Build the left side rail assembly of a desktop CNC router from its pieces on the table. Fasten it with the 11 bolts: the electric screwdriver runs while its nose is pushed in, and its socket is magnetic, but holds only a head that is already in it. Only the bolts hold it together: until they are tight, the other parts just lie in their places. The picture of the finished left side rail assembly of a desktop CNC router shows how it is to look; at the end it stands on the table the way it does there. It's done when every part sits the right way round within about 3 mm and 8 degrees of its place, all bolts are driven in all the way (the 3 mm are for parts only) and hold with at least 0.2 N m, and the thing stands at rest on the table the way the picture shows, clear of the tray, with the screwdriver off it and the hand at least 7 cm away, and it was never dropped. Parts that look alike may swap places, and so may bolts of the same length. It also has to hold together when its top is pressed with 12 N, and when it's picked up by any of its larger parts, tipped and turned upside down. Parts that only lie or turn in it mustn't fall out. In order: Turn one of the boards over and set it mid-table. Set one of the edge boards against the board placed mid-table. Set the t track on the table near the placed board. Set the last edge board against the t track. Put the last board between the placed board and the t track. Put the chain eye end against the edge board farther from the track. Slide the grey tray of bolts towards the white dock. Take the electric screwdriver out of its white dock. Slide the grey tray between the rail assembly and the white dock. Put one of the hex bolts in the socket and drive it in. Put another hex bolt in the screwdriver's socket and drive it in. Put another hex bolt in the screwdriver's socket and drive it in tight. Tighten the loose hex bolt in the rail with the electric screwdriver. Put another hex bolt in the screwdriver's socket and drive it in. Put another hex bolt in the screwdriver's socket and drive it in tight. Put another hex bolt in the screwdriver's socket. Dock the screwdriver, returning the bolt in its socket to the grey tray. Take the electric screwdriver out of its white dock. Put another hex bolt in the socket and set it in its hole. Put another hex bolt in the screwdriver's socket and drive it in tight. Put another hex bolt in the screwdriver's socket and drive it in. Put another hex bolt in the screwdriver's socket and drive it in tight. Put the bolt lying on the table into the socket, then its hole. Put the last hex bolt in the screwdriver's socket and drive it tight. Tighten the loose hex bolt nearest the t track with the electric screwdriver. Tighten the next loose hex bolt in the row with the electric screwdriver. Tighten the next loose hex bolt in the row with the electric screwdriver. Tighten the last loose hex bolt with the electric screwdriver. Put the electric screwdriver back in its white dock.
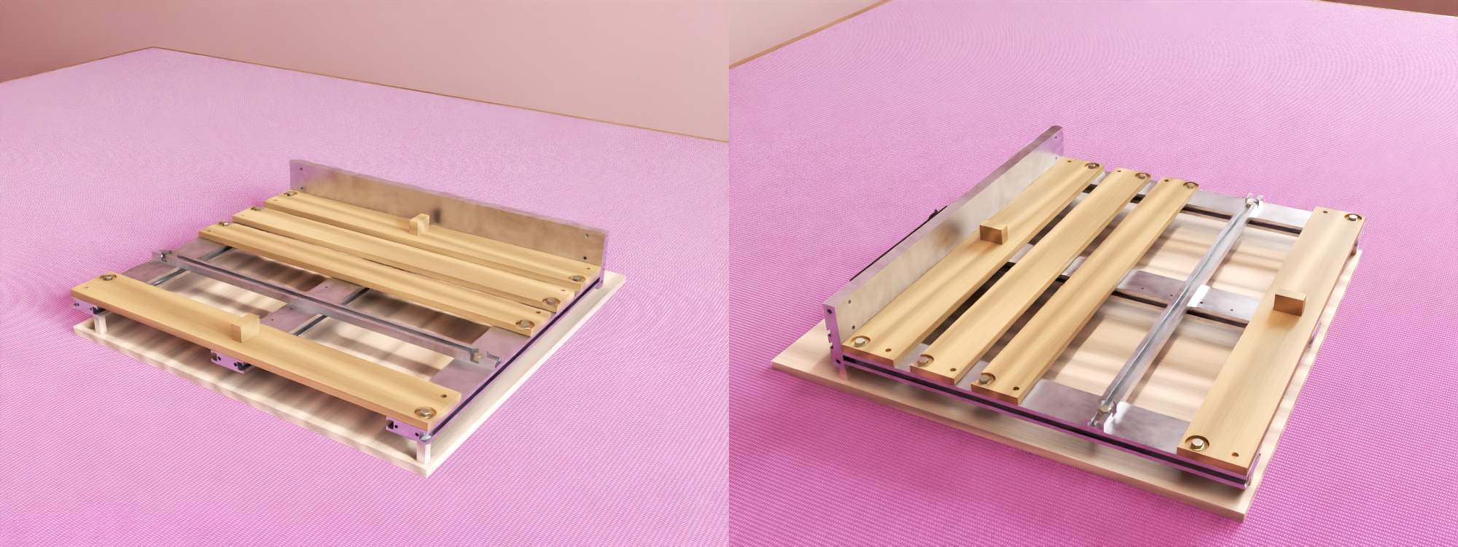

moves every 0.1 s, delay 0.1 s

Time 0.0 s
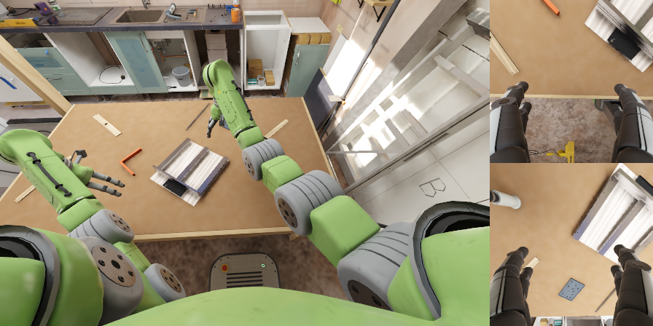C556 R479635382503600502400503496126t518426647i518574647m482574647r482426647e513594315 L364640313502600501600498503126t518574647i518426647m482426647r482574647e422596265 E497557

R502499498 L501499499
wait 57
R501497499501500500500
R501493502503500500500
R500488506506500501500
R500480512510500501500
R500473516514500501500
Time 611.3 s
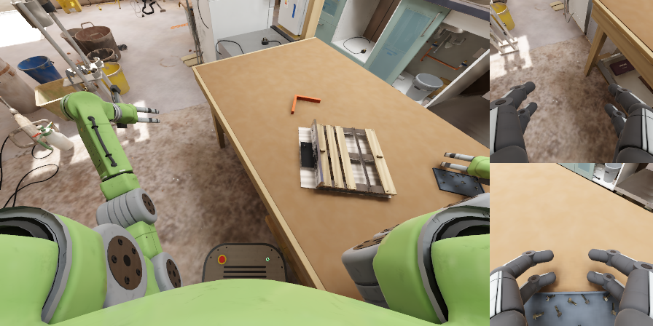C558 R704638337517572567596502473046t518469631i518531631m482530631r482469631e619587269 L392620380501573568600499500112t518564646i518436647m482436646r482564647e429600278 E500558

R499500499
hold
R499499499
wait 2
Rm500501500
R499500500m500501499
R499501499
R498503499499500500500
hold
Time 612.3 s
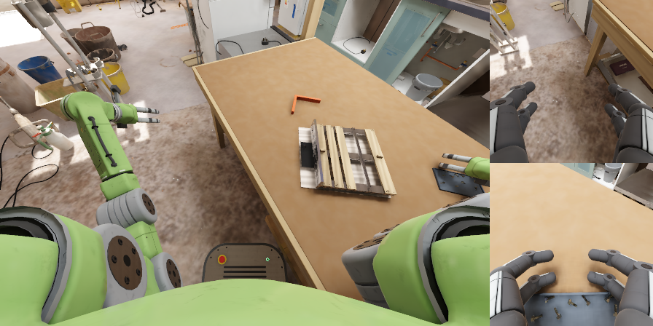C558 R704639337518572567596502472046t518469631i518531631m482531630r482469630e619587269 L392620380501573568600499500112t518564646i518436647m482436646r482564647e429600278 E500558

R498504499
R499504498m500500501
R498504497
R498504496
R498504495
R497505493
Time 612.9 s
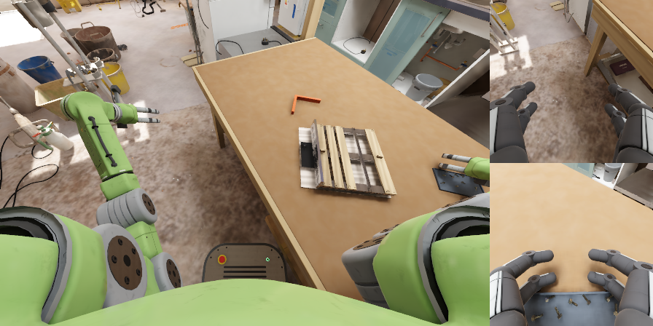C558 R704639336518572567596502472046t518469631i518531631m482531630r482469630e619587269 L392620380501573568600499500112t518564646i518436647m482436646r482564647e430600278 E500558

R497505491500501501500m500500501
R497505488499503501500
R498505486498504501500r500499502
R498505484497506501500
R497506480496507502500
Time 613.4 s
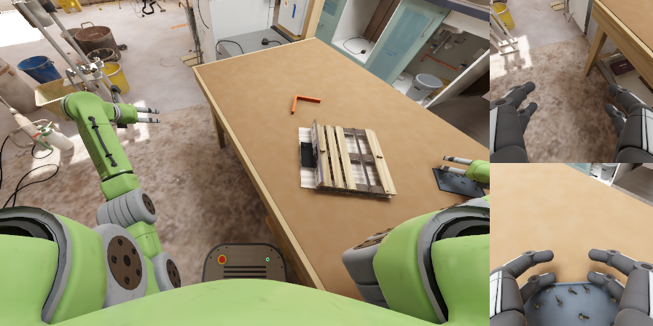C558 R703639333520573566595502469046t518469631i518531631m482531631r482469631e616590267 L392620380501573568600499500112t518564646i518436647m482436646r482564647e430600278 E500558

R496508477496508503500
R497509476496509504500r500501499
R496509475496509504500m500501499
R495509475496509503500
R495508479496508503500r500501500
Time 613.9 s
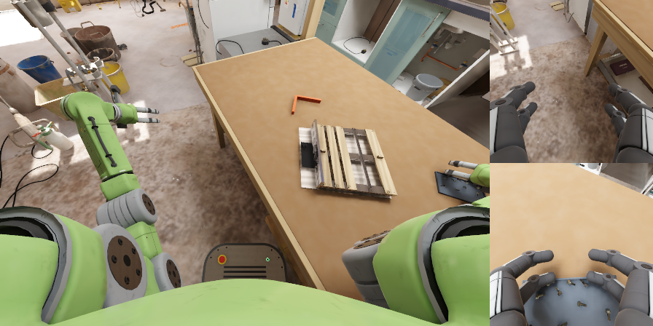C558 R703638324527577558590502456046t518469631i518531631m482530631r482469631e612593264 L392620380501573568600499500112t518564646i518436647m482436646r482564647e430600278 E500558

R495507480496507503500
R494507480496507503500m500502500
R493506480496506503500
R492506480496505503500m500502500
R491506481496505502500
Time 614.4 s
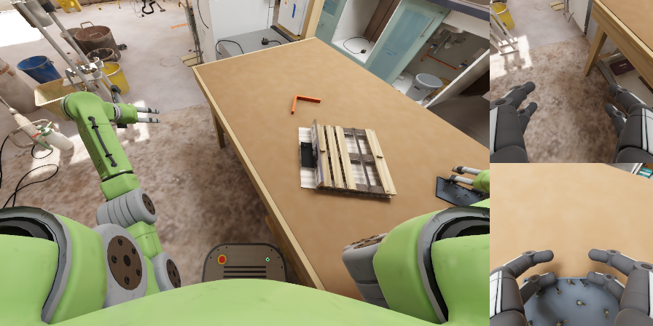C558 R701639316530582549583503444046t518469631i518531631m482530630r482469631e607594262 L392620380501573568600499500112t518564646i518436647m482436646r482564647e430600278 E500558

R491506481496504502500m500502500
R490506481496504503500
R490505481496504503500r500499500
R490505481496504503500
R490505481497504502500
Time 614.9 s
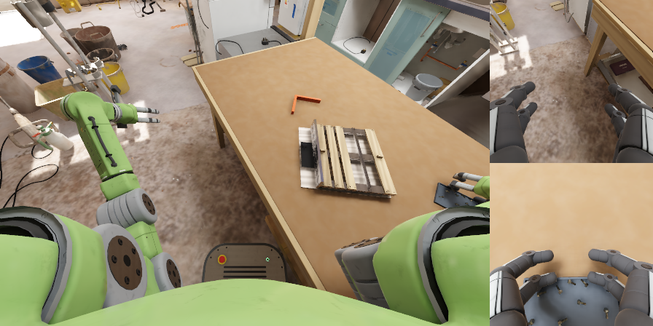C558 R696639308531585542578503438046t518469631i518531631m482531630r482470630e603596260 L392620380501573568600499500112t518564646i518436647m482436646r482564647e430600278 E500558

R490505482498504502500
R489505482498504502500m500502501r500499501
R489505483498504501500
R488505483499504501500
R488505482500504501500r500498501
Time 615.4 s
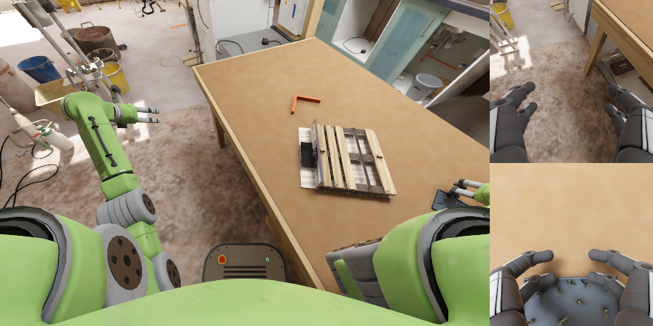C558 R692639301532587537573502432046t518469631i518531631m482531630r482470630e598597258 L392620380501573568600499500112t518564646i518436647m482436646r482564647e430600278 E500558

R488505482500504501500m500501501
R488505483499504500500
R488505484499504500500
R487505484499504501500r500498502
R487505483500504501500
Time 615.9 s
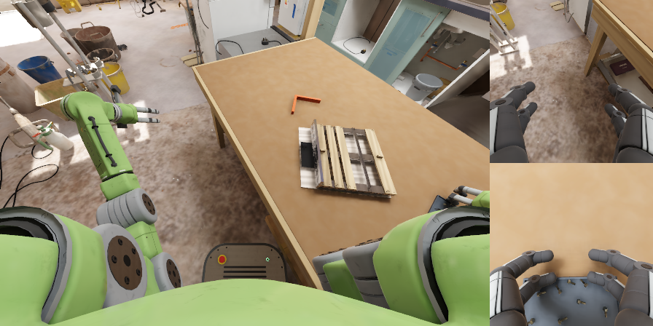C558 R687639294535587535568502426046t518469631i518531631m482531631r482469630e591600255 L392620380501573568600499500112t518564646i518436647m482436646r482564647e430600278 E500558

R487505483500504501500m500502501
R487505484499504501500r500498501
R486505484499504501500
R486505485499504501500
R487505486499503501500
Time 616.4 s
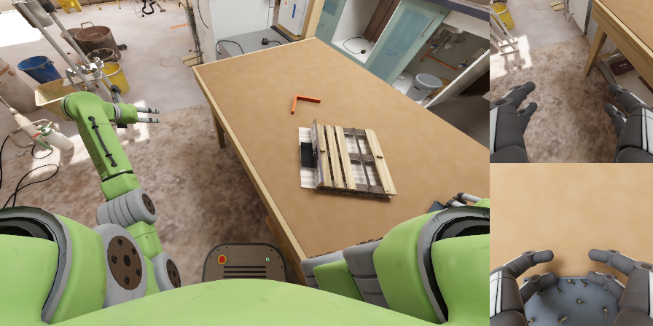C558 R681639287537587532562503421046t518469631i518531631m482531631r482469631e584602252 L392620380501573568600499500112t518564646i518436647m482436646r482564647e430600278 E500558

R489505487499503501500
R491505489
R493505491500502500500
R494505493m500503501
hold
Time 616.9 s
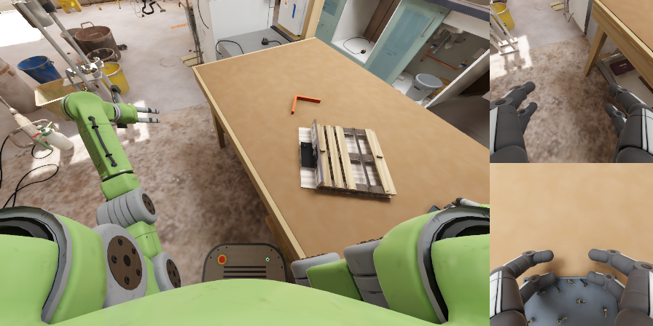C558 R677639283539587530558503418046t518469631i518531631m482531631r482469631e579603250 L392620380501573568600499500112t518564646i518436647m482436646r482564647e430600278 E500558

hold
Rr500498500
Rm500503500
Re496488499
Le500500500
hold
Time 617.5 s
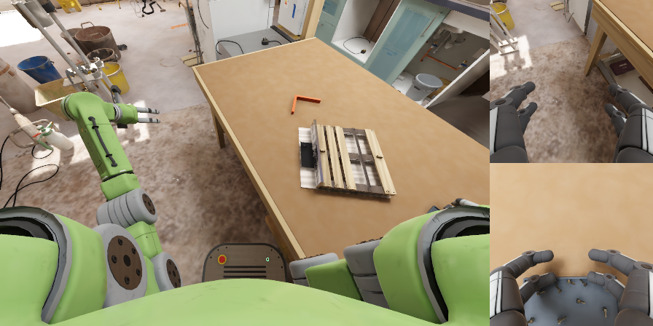C558 R677641282539587530557503418046t518469631i518531631m482531630r482469630e577603250 L392621380501573568600499500112t518564646i518436647m482436646r482564647e430600278 E500558

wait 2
Rr500499501
Rm500502501
hold
R497505497499500501500
hold
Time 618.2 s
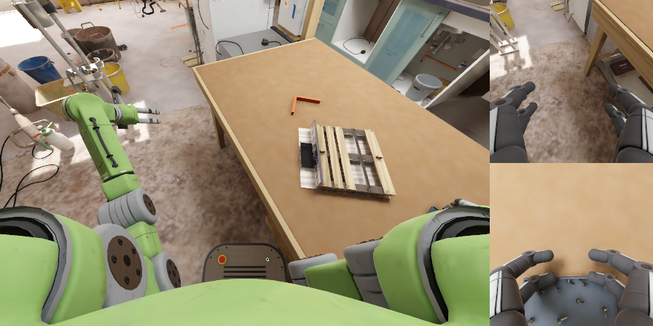C558 R677640282539587530557503418046t518469631i518531631m482531630r482469630e577602250 L392621380501573568600499500112t518564646i518436647m482436646r482564647e430601278 E500558

Rr500499501
hold
hold
Rm500501501
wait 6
Rm500500501
hold
hold
Rr500500501
hold
hold
hold
hold
hold
Rm500499500
hold
hold
hold
Rr500500499
Rm500499500r500500499
Rm500499499
hold
Rr500501501
hold
hold
hold
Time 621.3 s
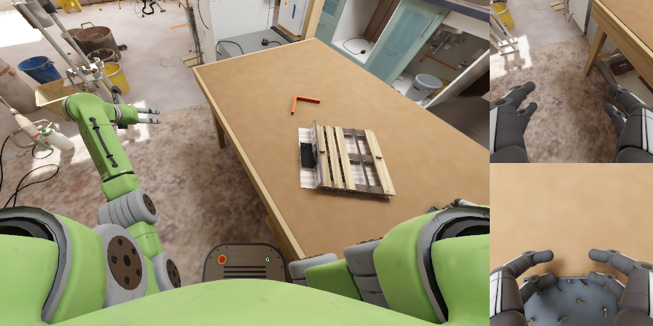C558 R677640282539587530557502418046t518469631i518531631m482532630r482469630e578602250 L392621380501573568600499500112t518564646i518436647m482436646r482564647e430601278 E500558

hold
hold
hold
Rm500498500
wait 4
Rm500498500
hold
hold
hold
Rr500501500
hold
Rm500497500
R498505497
R499504498
R500502500
R501499501e503504501
R502492500
R502485499m500501500e505503501
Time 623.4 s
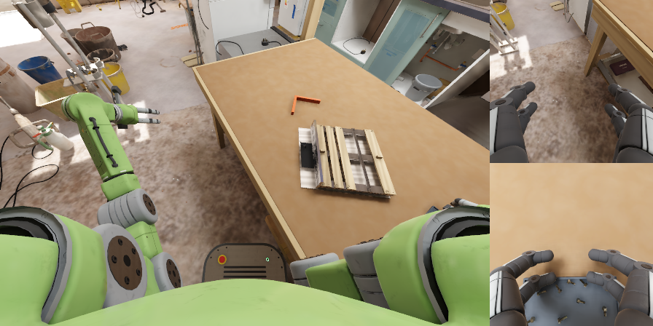C557 R677639283538588529557502418046t518469631i518531631m482529631r482469631e579601251 L392620380501573568600499500112t518564646i518436647m482436646r482564647e430600279 E500558

R501483499m500502500 Le501497499
R499487500e504501501
R499491500r500499500 Le501497499
hold
hold
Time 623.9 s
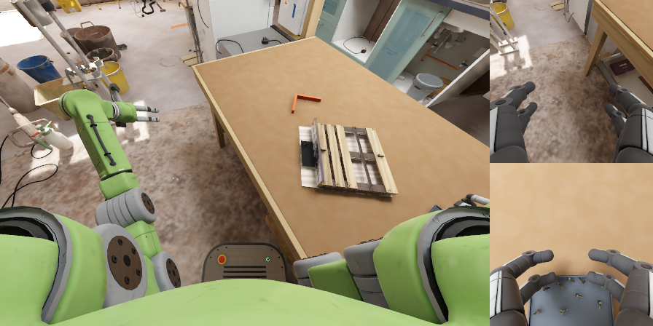C558 R677632283538588529557502418046t518469631i518531631m482530631r482470631e580600251 L392619380501573568600499500112t518564646i518436647m482436646r482564647e430599279 E500558

hold
hold
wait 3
R500496499 L500496499
R500490499 L500490499e500490500
R500483499 L500483499e500482500
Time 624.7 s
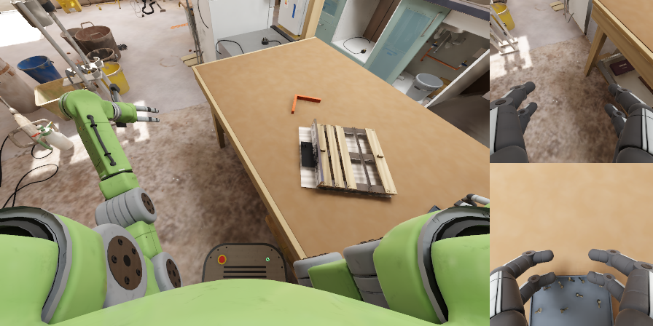C558 R677631283538588529557502418046t518469631i518531631m482531631r482469631e580600251 L392619380501573568600499500112t518564646i518436647m482436646r482564647e430599278 E500558

R500477499 L499477499e500476500
R500473499e501476500 L499473499e500473500
R499469499e501472500 L499469499e500469500
R499467499e500468500 L500468499e500468500
R500467499e500467500 L500467499e500467500
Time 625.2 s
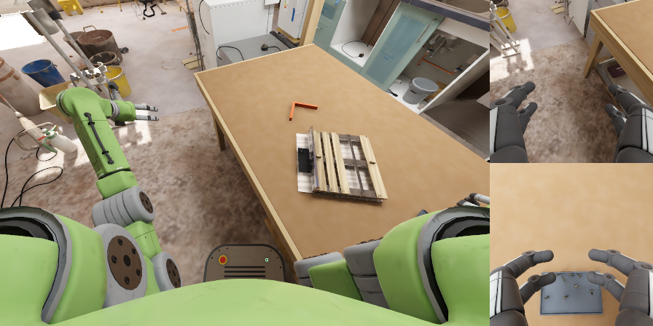C557 R677629283538588529557502418046t518469631i518531631m482531631r482469631e581600251 L392616380501573568600499500112t518564646i518436647m482436646r482564647e430598278 E500558

R500468500e500468500 L500469499e500469500
R499472499e500472500 L499472499e500472501
R499477499e499476500 L499476499e500477501
R500483499e499480500 L500483499
R500490499 L500490499
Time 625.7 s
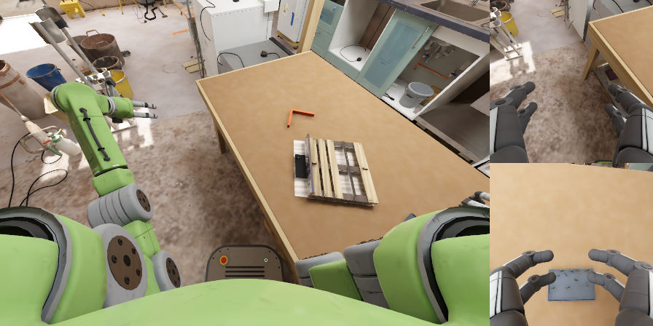C557 R677627283538588529557502418046t518469631i518531631m482531631r482469631e581597251 L392614380501573568600499500112t518564646i518436647m482436646r482564647e430595278 E500558

hold
hold
hold
hold
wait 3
R499499500 B500500498
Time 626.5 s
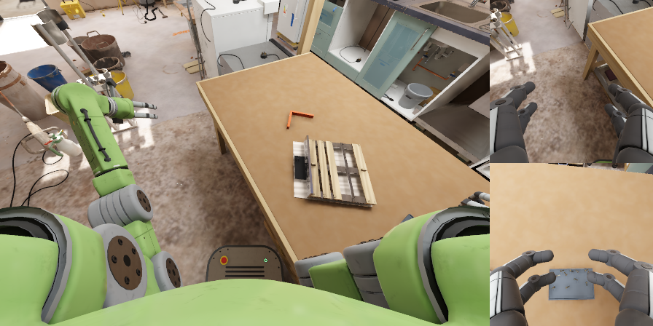C557 R677627283538588529557502418046t518469631i518531631m482531631r482469631e581596251 L392614380501573568600499500112t518564646i518436647m482436646r482564647e430594278 E500558

B502501489
B505504473
B508506457
B510507444
B512508437
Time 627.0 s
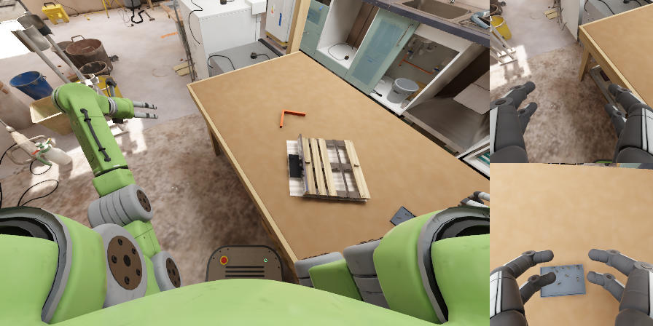C557 R677627283538588529557502418046t518469631i518531631m482531631r482469631e580596252 L392614381501573568600499500112t518564646i518436647m482436646r482564647e429594279 E500558

B513508435
B512507439
B509506450
B506505464
B503502482
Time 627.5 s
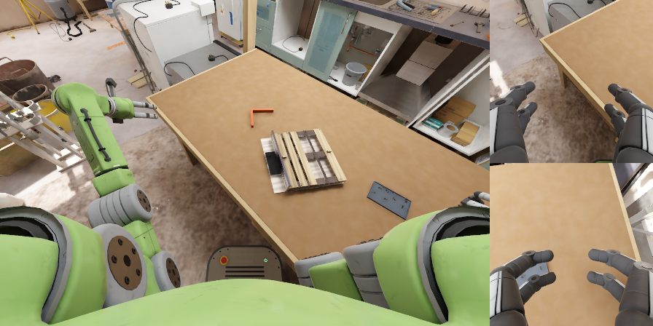C558 R677627283538588529557502418046t518469631i518531631m482531631r482469631e581596250 L392614380501573568600499500112t518564646i518436647m482436646r482564647e430594278 E500558

B501501489
B502504481
B505507463
R499499500 B508510448
B509511439
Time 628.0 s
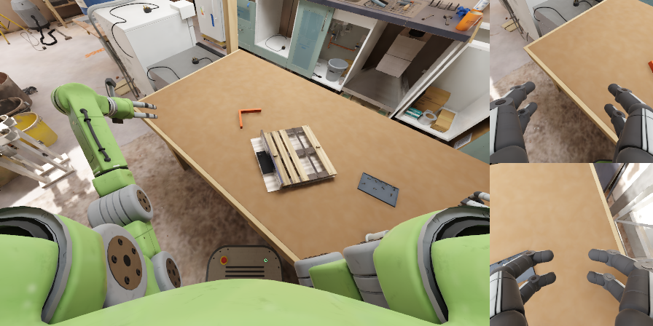C557 R677627283538588529557502418046t518469631i518531631m482531631r482469631e580596252 L392614380501573568600499500112t518564646i518436647m482436646r482564647e429594279 E500558

B509512437
B509511439
B508510447
B505507461
B502504479
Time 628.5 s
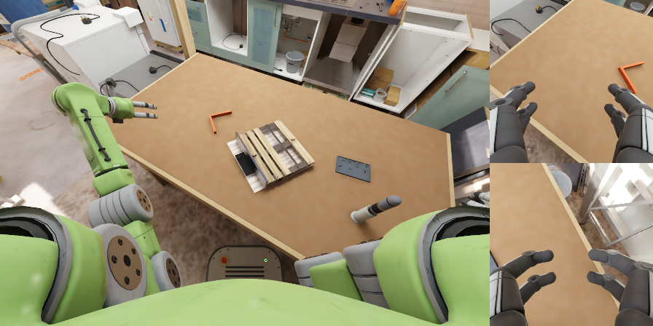C558 R677627283538588529557502418046t518469631i518531631m482531631r482469631e581596251 L392614380501573568600499500112t518564646i518436647m482436646r482564647e430594278 E500558

B501502489
B502504483
B503507467
B503511451
B504513440
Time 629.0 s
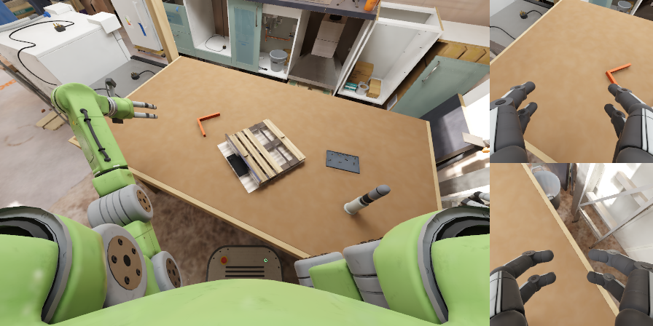C557 R677627283538588529557502418046t518469631i518531631m482531631r482469631e580596251 L392614380501573568600499500112t518564646i518436647m482436646r482564647e429594279 E500558

B505514436
B505514438
B504512445
B503509458
B502505475
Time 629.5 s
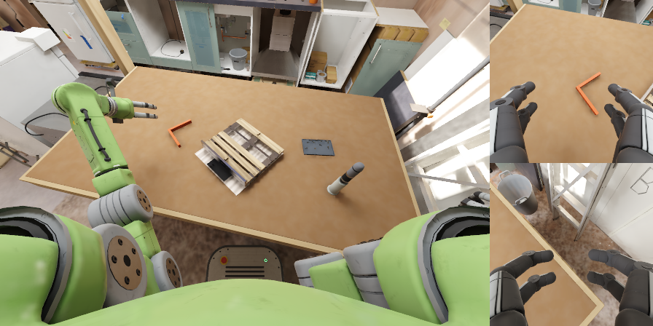C557 R677627283538588529557502418046t518469631i518531631m482531631r482469631e581596251 L392614380501573568600499500112t518564646i518436647m482436646r482564647e430594278 E500558

B501503488
B500503485
B499506471
B500510454
B500513443
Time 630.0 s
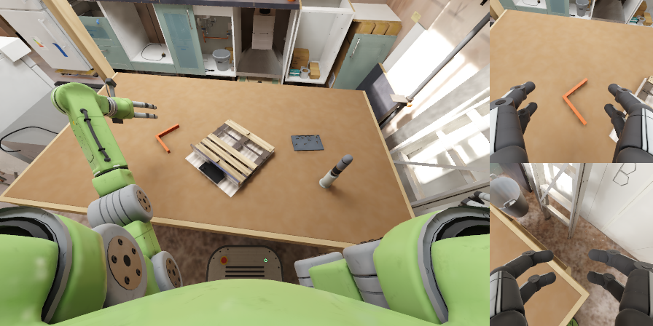C558 R677627283538588529557502418046t518469631i518531631m482531631r482469631e580596251 L392614380501573568600499500112t518564646i518436647m482436646r482564647e429594278 E500558

B500515436
B500515436
B500513441
B500510451
B500507466
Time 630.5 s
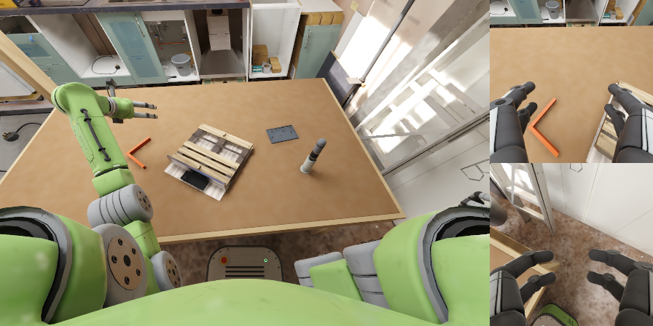C557 R678627283538588529557502418046t518469631i518531631m482531631r482469631e581596251 L392614380501573568600499500112t518564646i518436647m482436646r482564647e430594278 E500558

B500504484
B504502496
B509501500
B510501501
hold
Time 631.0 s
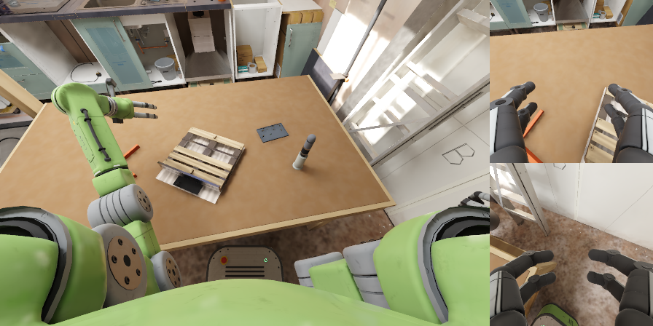C557 R677627283538588530557503418046t518469631i518531631m482531631r482469631e581596252 L392614381501573568600499500112t518564646i518436647m482436646r482564647e430594279 E500558

hold
hold
hold
hold
hold
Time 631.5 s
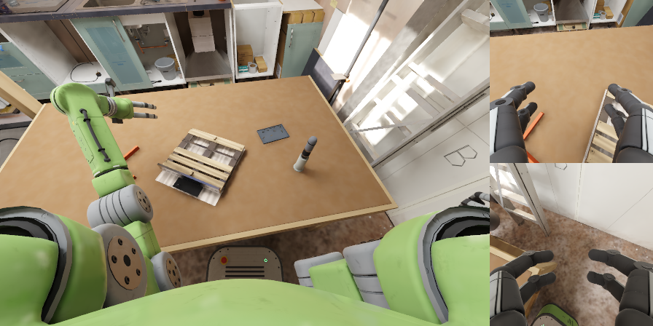C557 R677627283538588529557503418046t518469631i518531631m482531631r482469631e581596251 L392614380501573568600499500112t518564646i518436647m482436646r482564647e430594279 E500558

hold
hold
hold
hold
hold
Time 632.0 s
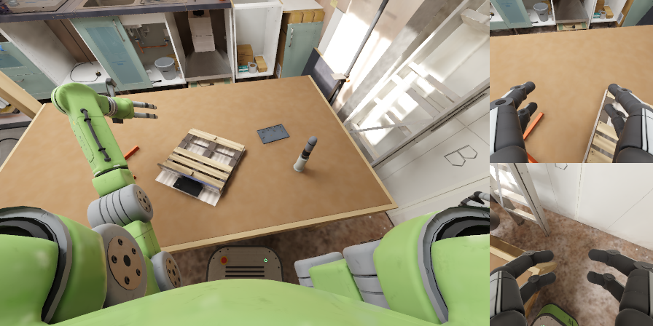C558 R677627283538588529557502418046t518469631i518531631m482531631r482469631e581596251 L392614380501573568600499500112t518564646i518436647m482436646r482564647e430594278 E500558

hold
hold
hold
hold
hold
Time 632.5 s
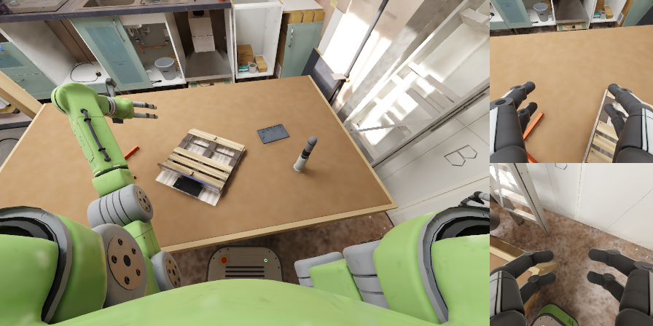C557 R677627283538588529557502418046t518469631i518531631m482531631r482469631e581596251 L392614380501573568600499500112t518564646i518436647m482436646r482564647e430594278 E500558

hold
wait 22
L504500501500501500500
L510501503501502499500t500499500i500501500m500502500e501508503
Re500500500 L520502507502504498500t500493500i500507500m500507500r500494500e503514504
L530502512503506497500t500488500i500512500m500512500r500489500e504517506
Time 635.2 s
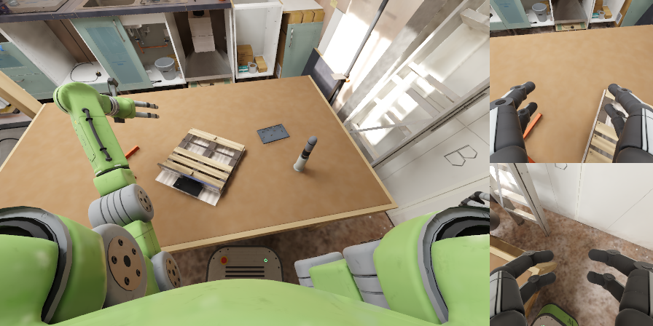C557 R677626283538588529557502418046t518469631i518531631m482531631r482469631e581596251 L394614381502573568600499498112t518564646i518436647m482436646r482564647e430594279 E500558

Re499497500 L539502517504508496500i500512500m500513500r500489500e506515507
L545506518504510496500t500493500i500512500m500513500r500489500
L546501519505510496500t500496500i500512500m500513500r500489500
L546504517505509496500t500496500i500512500m500513500r500489500
L546501515506509496500t500494500i500511500m500505500r500489500
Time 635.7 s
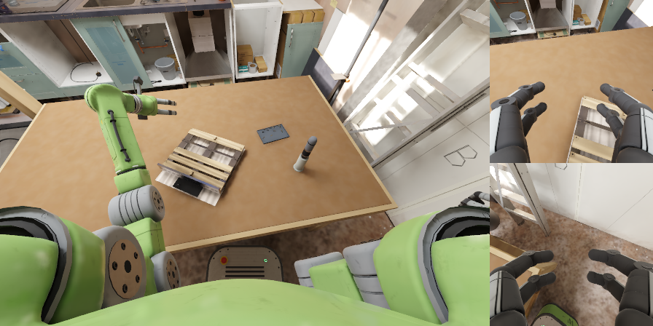C557 R677627283538588529557502418046t518469631i518531631m482531631r482469631e581596251 L415617390517568571598493483082t518551647i518453647m482454646r482549647e434602282 E500558

L546504512505510495500t500492500i500505500m500505500r500495500
L547505504505510495500t500491500i500504500m500504500r500495500
L547507495506509496500t500491500r500496500
L547509488506509496500t500496500i500510499m500509499r500490499
L547509485506509495500t500485497i500525494m500525494r500473494
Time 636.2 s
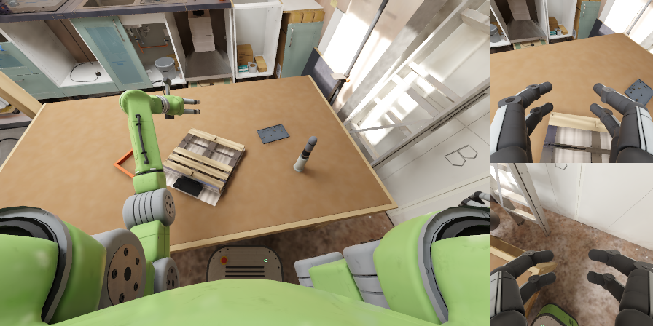C558 R677627283538588529557502418046t518469631i518531631m482531631r482469631e581596251 L441619395534559573593489466061t518540647i518463647m482463646r482539647e440606280 E500558

L546509484506509495500t500499500i500499500m500499500r500500499
L546509485506509496500t500501500r500507501
L546507486507510496500
L546506486507510496500m500494501
L546507484506509495500
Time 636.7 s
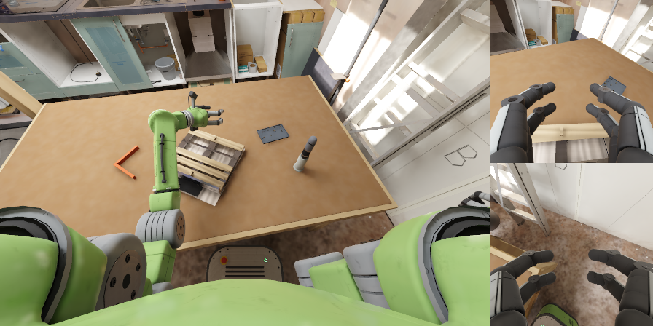C557 R677627283538588529557502418046t518469631i518531631m482531631r482469631e581596251 L467624388550548572585487450054t518536646i518466646m482466646r482534646e446613270 E500558

L547508483506508495500
L547508485507508495500
L548507486507509495500
L549506485507509495500
L548507483507508496500
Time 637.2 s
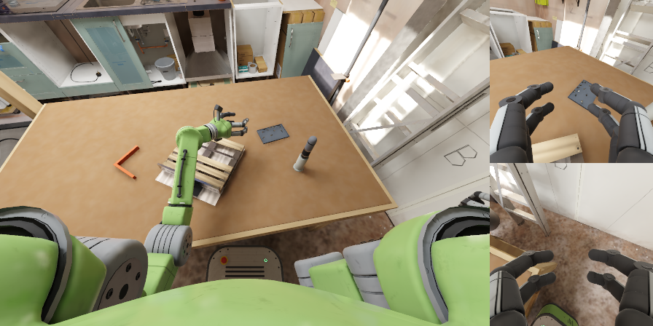C557 R677627283538588529557502418046t518469631i518531631m482531631r482469631e580596251 L494628380564534568575487436056t518536646i518464646m482464647r482536647e450619263 E500558

L544507480507508496500
L540508475507508495500
L535508469508508495500
L531506465508508495500
L529505462507508495500
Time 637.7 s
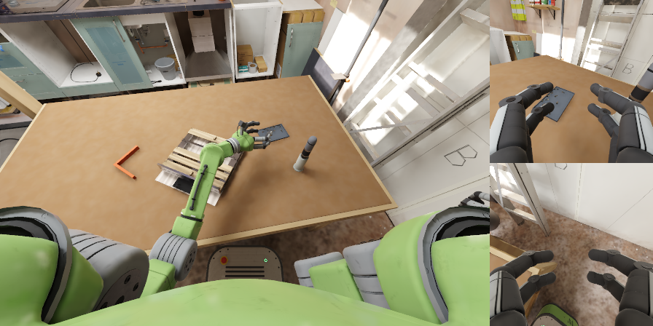C557 R677627283538588529557502418046t518469631i518531631m482531631r482469631e580596251 L518632368576520562564491424056t518536646i518464646m482464647r482536647e452625256 E500558

L528504460507508495500
L527505460508508495500
L526506461508507495500
L526506467507506495500
L527506474506506496500
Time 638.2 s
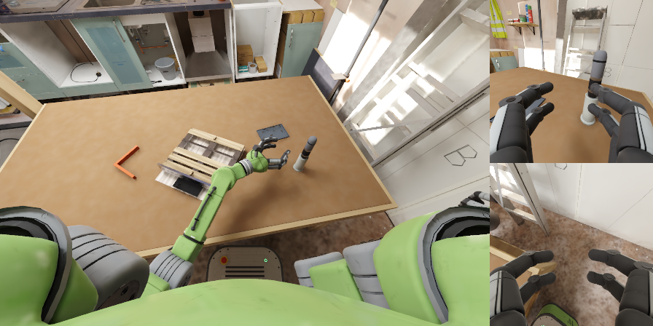C557 R677627283538588529557502418046t518469631i518531631m482531631r482469631e580596251 L533635348584506553553498415056t518536646i518464646m482464647r482536647e449630245 E500558

L525503486504504497500
L520500497502502498500
L514500502
L509499503
L504500502
